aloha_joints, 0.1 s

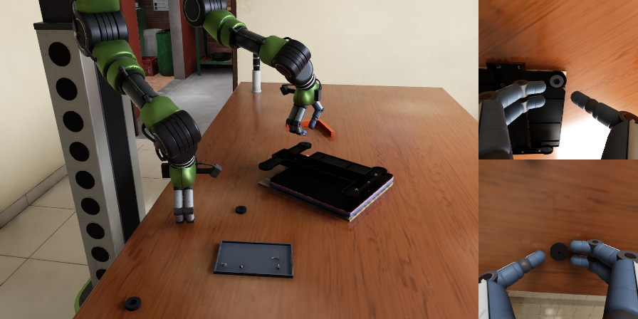R joints 39 -12 81 21 -99 33, 268 -327 2, 1 -5 -100, 26 -96 5, 34, tips 0 -26 130, 12 25 131, -12 24 131. L joints -34 17 61 -44 -82 -82, 521 28 91, 3 5 -100, 54 84 5, 34, tips 0 26 130, 12 -25 131, -12 -25 131. Torso joints 783. Base. Camera 546 -1067 511, -18 89 -42, 98 19 -2
[-0.585, 0.300, 1.062, -0.761, -1.423, -1.423, 0.27, 0.000, 0.026, 0.130, 0.012, -0.025, 0.131, -0.012, -0.025, 0.131, 0.683, -0.216, 1.408, 0.373, -1.731, 0.581, 0.27, 0.000, -0.026, 0.130, 0.012, 0.025, 0.131, -0.012, 0.024, 0.131, 0.783, 0.000, 0.000, 0.000]

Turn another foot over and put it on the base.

[-0.585, 0.300, 1.062, -0.761, -1.423, -1.423, 0.27, 0.000, 0.026, 0.130, 0.012, -0.025, 0.131, -0.012, -0.025, 0.131, 0.683, -0.216, 1.408, 0.373, -1.731, 0.581, 0.19, 0.000, -0.021, 0.130, 0.012, 0.020, 0.131, -0.012, 0.018, 0.131, 0.783, 0.000, 0.000, 0.000]
